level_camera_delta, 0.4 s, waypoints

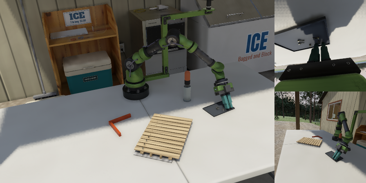R 441 841 1269, 19 83 -53, 94 1 34, 11. Camera 1622, -4 49 87, 100 8 0

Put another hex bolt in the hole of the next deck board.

R500500500500499500497
